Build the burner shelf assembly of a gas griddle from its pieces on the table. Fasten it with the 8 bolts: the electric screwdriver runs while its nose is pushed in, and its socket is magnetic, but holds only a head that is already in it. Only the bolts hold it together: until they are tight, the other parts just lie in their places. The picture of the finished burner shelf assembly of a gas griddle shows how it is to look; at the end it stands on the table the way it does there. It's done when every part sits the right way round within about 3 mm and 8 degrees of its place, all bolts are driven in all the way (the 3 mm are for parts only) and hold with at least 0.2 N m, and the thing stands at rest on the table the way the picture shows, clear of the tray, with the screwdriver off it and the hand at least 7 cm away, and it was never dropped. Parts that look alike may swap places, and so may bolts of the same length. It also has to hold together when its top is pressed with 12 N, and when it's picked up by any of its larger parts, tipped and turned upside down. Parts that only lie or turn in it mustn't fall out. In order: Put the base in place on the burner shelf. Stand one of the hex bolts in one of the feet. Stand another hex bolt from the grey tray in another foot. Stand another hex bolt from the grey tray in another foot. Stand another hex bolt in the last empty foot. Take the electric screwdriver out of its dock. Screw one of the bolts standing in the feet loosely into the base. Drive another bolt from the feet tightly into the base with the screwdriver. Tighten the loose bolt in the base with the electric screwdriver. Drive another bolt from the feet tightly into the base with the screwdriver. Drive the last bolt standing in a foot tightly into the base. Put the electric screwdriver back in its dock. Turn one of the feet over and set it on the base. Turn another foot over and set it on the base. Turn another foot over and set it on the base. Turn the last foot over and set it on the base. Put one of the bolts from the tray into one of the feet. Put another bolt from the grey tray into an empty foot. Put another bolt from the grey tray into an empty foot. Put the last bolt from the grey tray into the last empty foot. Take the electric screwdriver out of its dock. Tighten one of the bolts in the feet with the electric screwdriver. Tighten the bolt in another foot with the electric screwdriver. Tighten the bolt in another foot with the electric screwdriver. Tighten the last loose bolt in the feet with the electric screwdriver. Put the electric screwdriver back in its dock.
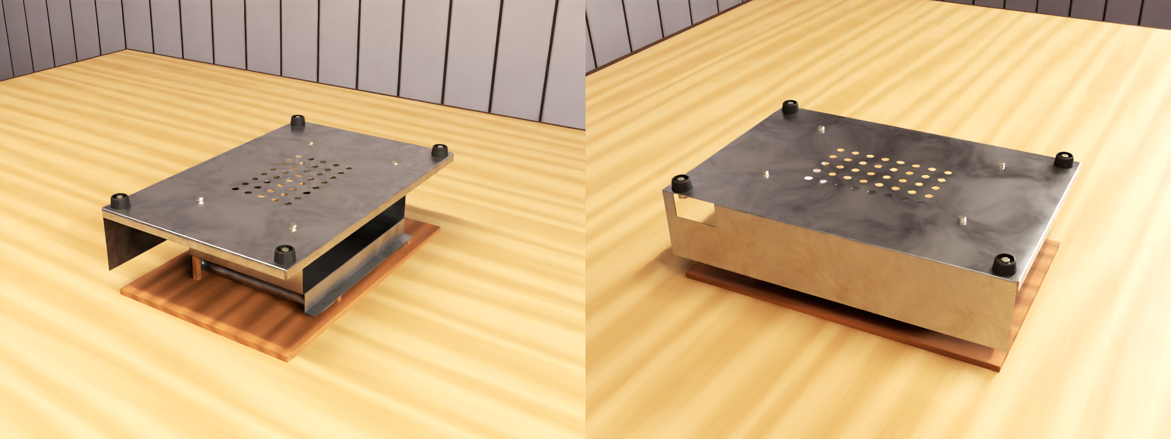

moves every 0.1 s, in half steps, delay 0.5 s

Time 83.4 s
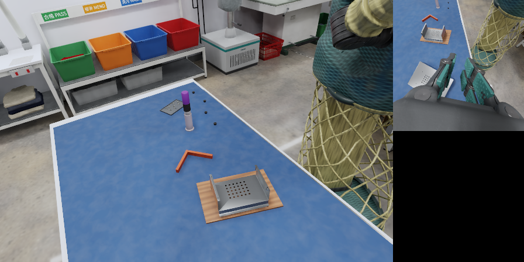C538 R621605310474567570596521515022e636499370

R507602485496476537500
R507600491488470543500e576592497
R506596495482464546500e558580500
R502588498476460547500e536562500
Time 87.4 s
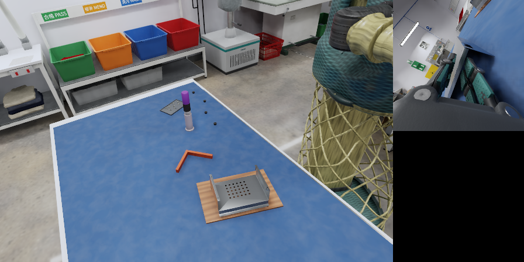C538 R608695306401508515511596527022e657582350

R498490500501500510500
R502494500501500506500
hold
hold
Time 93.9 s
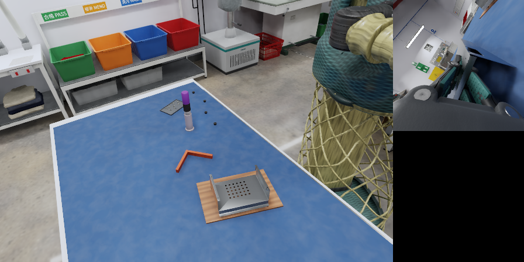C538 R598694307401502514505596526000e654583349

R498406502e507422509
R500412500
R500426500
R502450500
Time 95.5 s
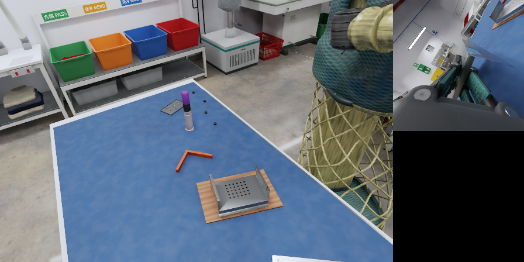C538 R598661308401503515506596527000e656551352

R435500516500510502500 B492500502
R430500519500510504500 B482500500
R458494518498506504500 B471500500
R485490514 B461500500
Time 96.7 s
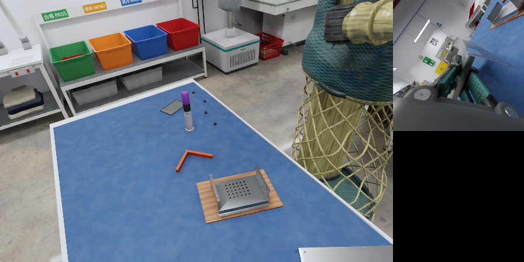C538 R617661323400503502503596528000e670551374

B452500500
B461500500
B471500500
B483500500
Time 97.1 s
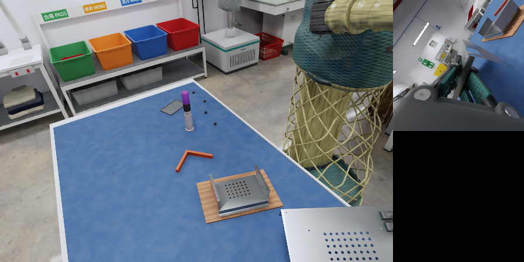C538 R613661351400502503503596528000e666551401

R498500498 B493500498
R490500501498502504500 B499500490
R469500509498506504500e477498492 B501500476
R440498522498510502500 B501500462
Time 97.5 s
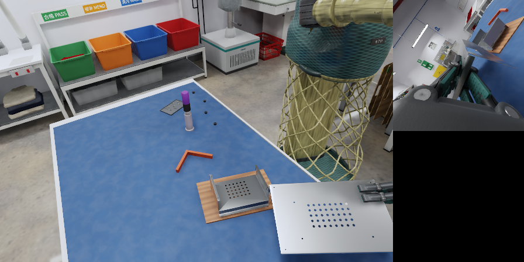C538 R610661372400502503503596528000e663551422

R421498532498512502500 B501500449
R425498535500512504500 B500500439
R439496534500510504500 B500500433
R455496531498508504500e468494499 B501500429
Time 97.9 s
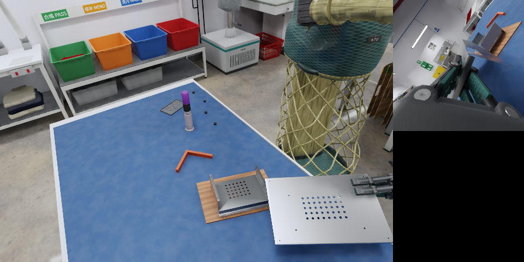C538 R606661377400502504503596528000e660551427

R470496523 B501500428
R485498514500502504500 B500500430
R502496502 B500500436
R519494486500498504500 B500500445
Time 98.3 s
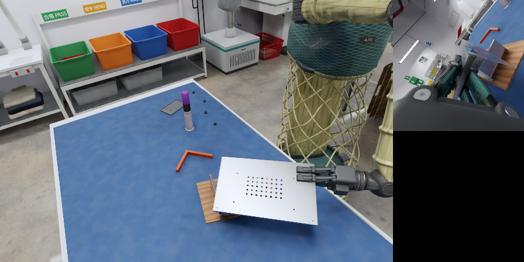C538 R565661396404502527510596526000e630550429

R533496467500494502500 B500500457
R545498451500490502500 B500500471
R552496441500488504500 B500500485
R558496436500488504500e543510490
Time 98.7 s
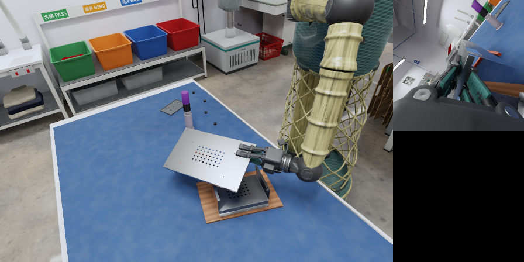C538 R523661429413502550516596523000e595549441

R553498443502490504500
R534498462502492504500
R516498482
R505498493
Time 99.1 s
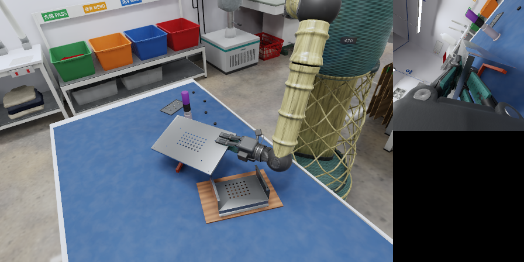C538 R510661443419503558518596521000e583549451

R504498498
hold
hold
R498496502
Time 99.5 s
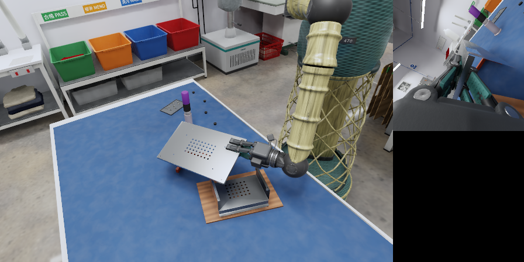C538 R520661433415502552516596522000e590551450

R500498500
R502498500
hold
hold
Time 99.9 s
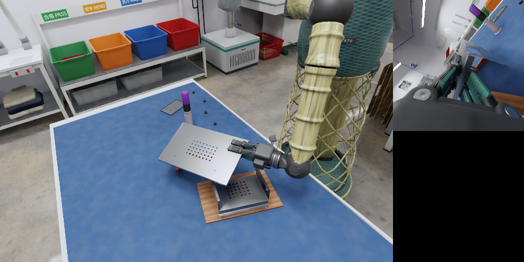C538 R521661431415502552516596522000e591551449

hold
hold
hold
hold
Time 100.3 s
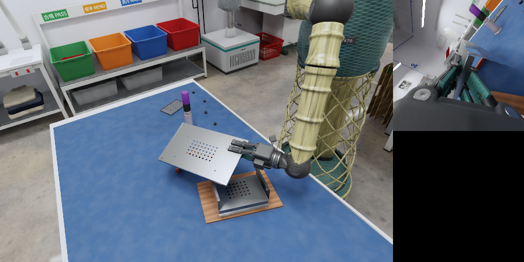C538 R521661431415502552516596522000e592551449

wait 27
R502498500
R514498499503496510500e498508498
R528500495506492516500e498516498
R532502497506490522500
R530502497507486527500
R528500497509482531500
R528502499509480529500e545544492
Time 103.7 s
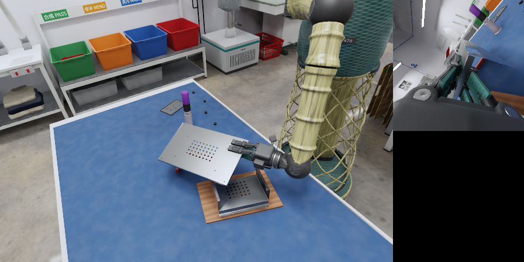C538 R521661431415502552516596522000e592551449

R528502499507478525500e526534495
R526502497504478524500e510528497
R526504499500480518500
R526502497499480512500
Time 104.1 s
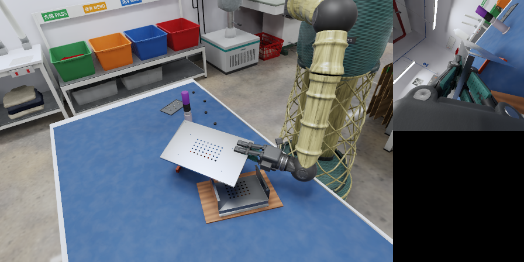C538 R527662430411485542497596528000e599560447

R522502500499484508500
R514498501499490506500
R506500499498494504500
hold
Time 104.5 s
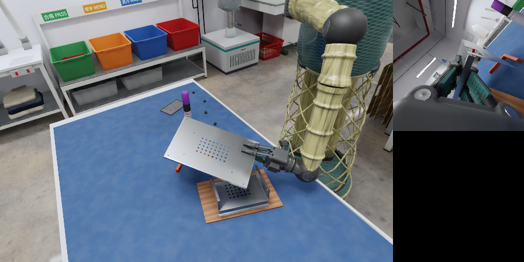C538 R533662430409469527478593530000e603566446

hold
hold
R500496502
hold
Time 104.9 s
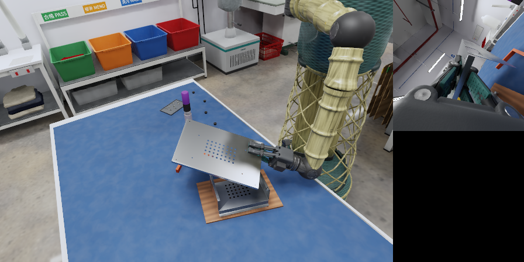C538 R537663429408465516470592526000e609567446

hold
hold
hold
hold
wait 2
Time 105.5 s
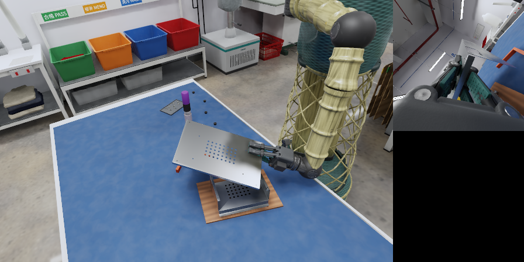C538 R537663429408465515469592525000e609567446

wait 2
R504498500498498502500
R510498501496490500500e494488501
R516500500494484497500e486478501
R518502502491480493500e478472502
R522506502491476491500e470470505
R522502500491476487500e470464505
R518504502488480485500e475464507
R516504500488480483500e463464508
R516516502490482481500e457476508
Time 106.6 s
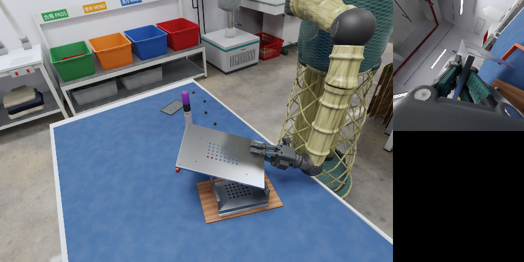C538 R540664429405469507471594519000e607563446

R512520501488484481500
R508534503491490487500
R506540501496494496500
R502542502e493540495
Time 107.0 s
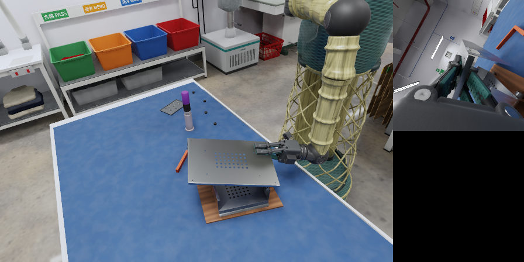C538 R544665429402481492480598509000e602557447

R500536502498500502500
R498522502
hold
R502498500
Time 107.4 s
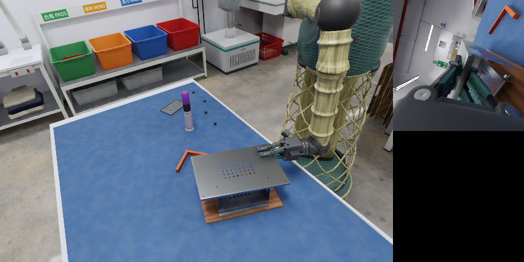C538 R547671430402495481495600501000e596554448

hold
hold
hold
R500496500496500502500
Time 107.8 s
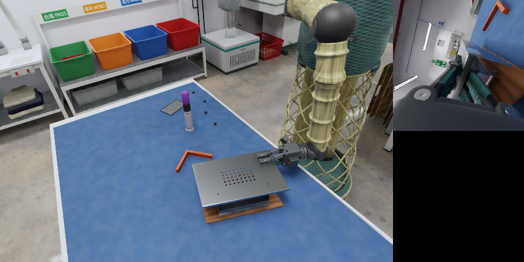C538 R547679430402496480496600501000e595561447

hold
hold
R500498502498500504500
hold
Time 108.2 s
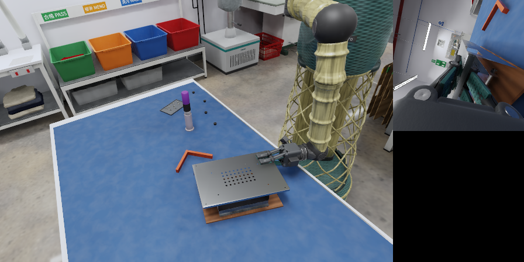C538 R547679430402496480496600501000e595561447

hold
hold
hold
hold
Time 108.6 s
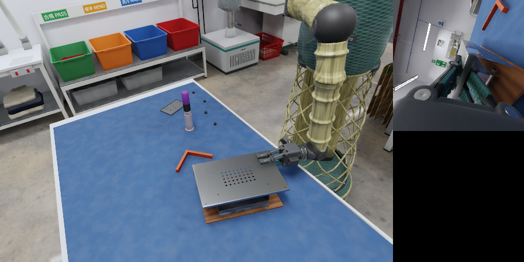C538 R547679430402497480496600500000e595561447

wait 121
R500500500
R500504500
R500508502500500502500
R498508502500498502500
R498508502500498502500
R498508502
R500506502
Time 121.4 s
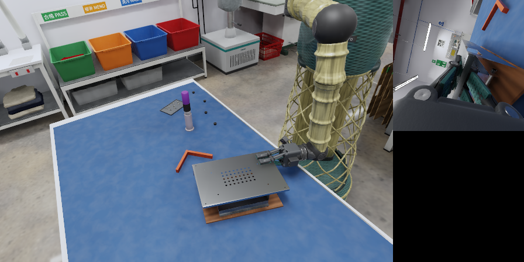C538 R547679430402496480496600500000e595561447

R500502502498498502500
hold
hold
R500498500
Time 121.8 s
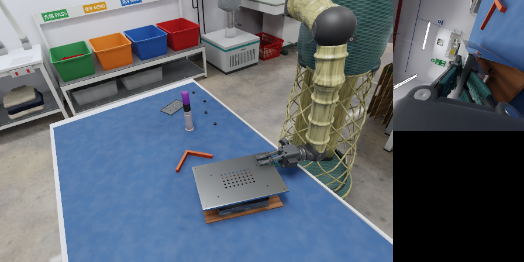C538 R547682430402497479497600502000e595563447

hold
hold
hold
hold
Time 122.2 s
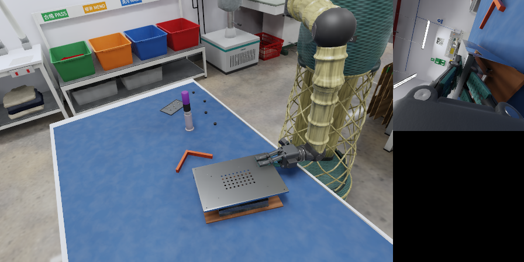C538 R546682430402498478497600502000e595564447

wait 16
R500500500
hold
R502502502
R502502502
hold
hold
hold
hold
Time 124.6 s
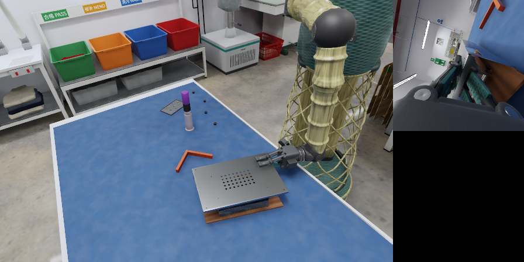C538 R546683430402498478497600502000e595564447

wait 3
R500496500
R500494500
hold
R502498500500502504500
R502500500
R500502500500500502500
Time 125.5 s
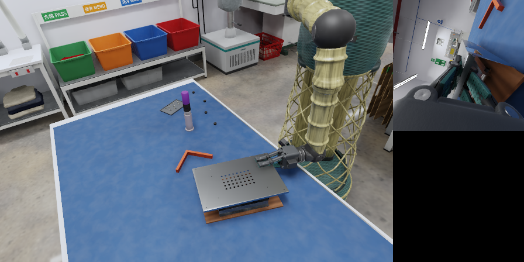C538 R546683430402497478497600501000e595565447

R500502500
hold
hold
hold
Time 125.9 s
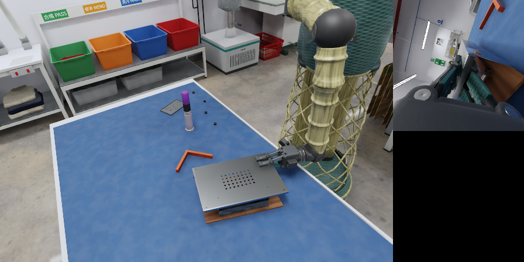C538 R547683430402497479497600502000e595565447

hold
hold
hold
R500496502
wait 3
R500502500
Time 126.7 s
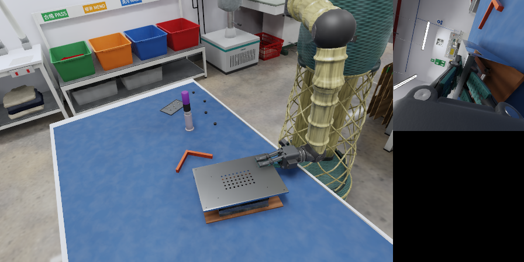C538 R547683430402498479497600501000e595565447

R500504500
R500502500502500504500
hold
hold
hold
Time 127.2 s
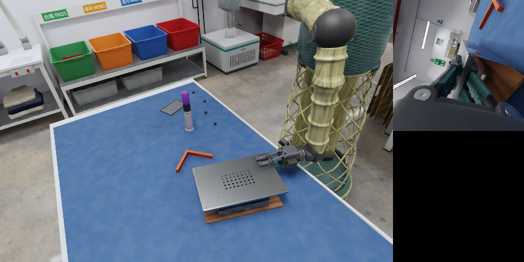C538 R546683431402498479497600501000e595565447

hold
R500502500506500499514
R500502500506500499508
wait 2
R502498500502500502512
R500500502
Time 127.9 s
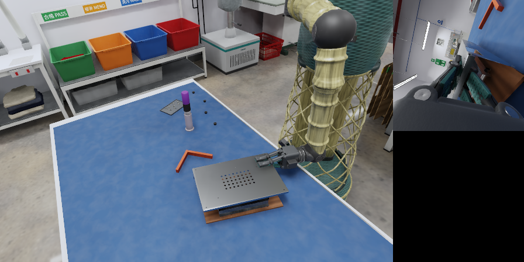C538 R546684430402497479497600501000e595565447

R500504500500500500500
R500506500
hold
hold
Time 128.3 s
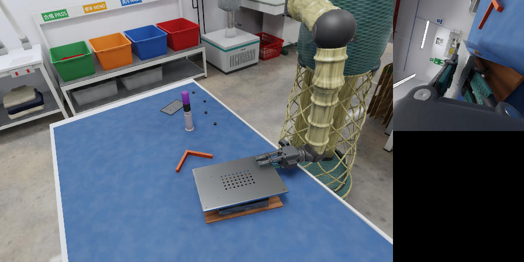C538 R546684430402498478497600503014e595565447

hold
hold
hold
hold
